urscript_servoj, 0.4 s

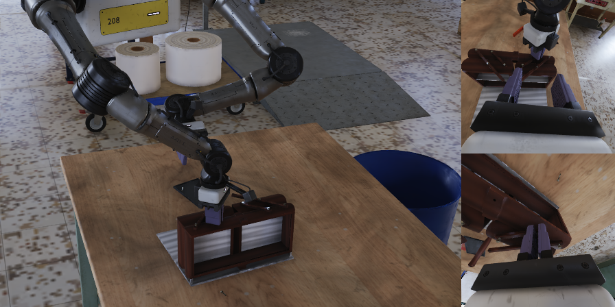R joints 72 7 -121 70 82 -53 -146, 509 -22 179, 1 0 -100, 59 -81 0, 6. L joints 50 24 -120 119 -34 -91 -74, 352 25 275, 90 -26 -36, -27 -96 0, 54. Torso joints 585. Base. Camera 1778 -906 1174, -71 52 -46, 58 81 2
servoj([1.2501, 0.1285, -2.1061, 1.2174, 1.4234, -0.9301, -2.5459]) # right
rq_move(239) # right
servoj([0.8725, 0.4141, -2.0886, 2.0711, -0.5945, -1.5888, -1.2933]) # left
rq_move(108) # left
set_torso([0.585])
set_base([0.000, 0.000, 0.0000])

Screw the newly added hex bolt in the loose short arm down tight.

servoj([1.2255, 0.1408, -2.0527, 1.2174, 1.3902, -0.9725, -1.5867]) # right
rq_move(255) # right
servoj([0.8746, 0.4160, -2.0881, 2.0790, -0.5926, -1.5925, -1.2972]) # left
set_torso([0.582])
set_base([0.000, 0.000, 0.0005])
